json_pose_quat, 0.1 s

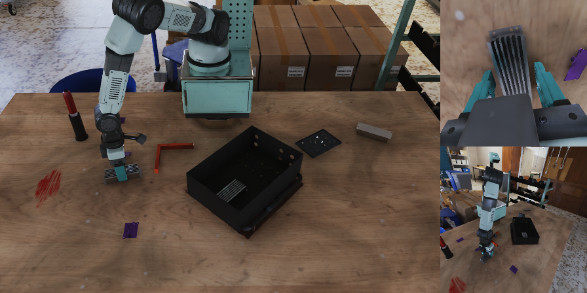R 343 -323 31, -1 -1 -100, -96 -28 1, 62. Camera 1176 1 897, -74 1 -67, 1 100 0
{"arm": {"position": [0.343, -0.323, 0.031], "rotation": [0.004, 0.800, -0.601, -0.001], "gripper": 0.062}}

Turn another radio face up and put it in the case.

{"arm": {"position": [0.343, -0.323, 0.027], "rotation": [0.004, 0.799, -0.601, 0.000]}}
